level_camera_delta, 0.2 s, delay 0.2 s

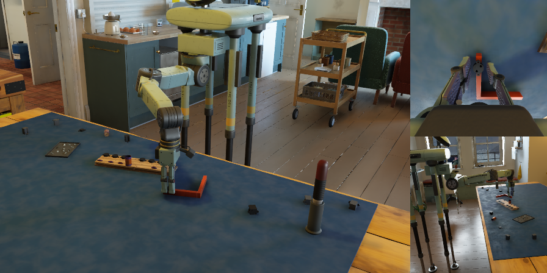R -105 670 1223, -1 100 0, 17 0 99, 34. Base. Camera 707, 1 37 93, 100 -2 0

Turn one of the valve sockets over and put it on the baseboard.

R499499501496500474500
